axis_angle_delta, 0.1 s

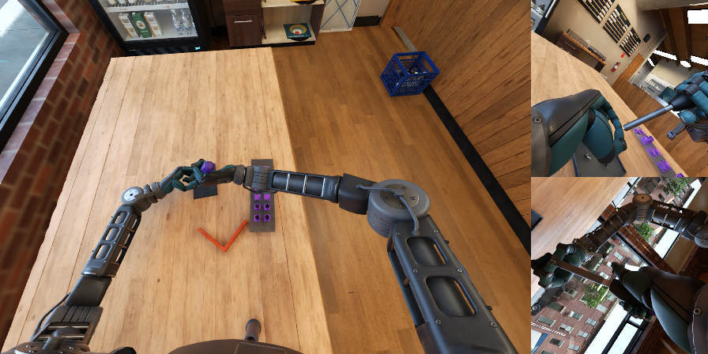R 473 265 209, 55 81 18, -83 53 17, 0, tips 65 95 79, 21 33 77, 5 29 68, -11 34 70. L 463 285 68, 4 -97 -26, -99 0 -12, 0, tips 18 -39 106, 19 -52 108, 6 -45 63, -10 -43 56. Base. Head 7 66. Camera 220 7 702, 41 5 -91, 12 -99 0

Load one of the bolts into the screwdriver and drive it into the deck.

right position: 0.2 0.1 0.1; rotation: -0.81 0.59 -0.03 0.2; thumb: -0.1 0.0 0.1; index: 0.1 0.1 -0.5; middle: 0.0 0.2 -0.5; ring: 0.0 0.1 -0.5
left position: 0.0 0.0 0.0; rotation: 0.31 0.35 -0.88 2.9; thumb: 0.1 -0.5 -0.2; index: 0.2 0.5 -0.3; middle: 0.0 0.0 0.0; ring: 0.0 0.0 0.0
base: 0.0 0.0 0.0
